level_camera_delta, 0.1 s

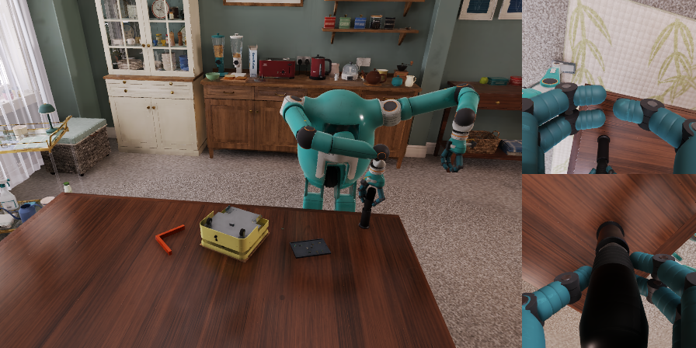R 484 792 1285, -2 100 1, -60 -2 80, 28, tips 0 -21 142, 12 26 145, -12 23 144. L 806 647 1308, 0 100 0, 8 0 -100, 5, tips 0 12 129, 12 -11 131, -12 -10 130. Base. Camera 922, 0 46 89, 100 -1 0

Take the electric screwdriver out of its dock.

R499514500500500500523t500485504i500508502m500510502 L500500500500500500501t500500500i500500500m500500500 B500500500
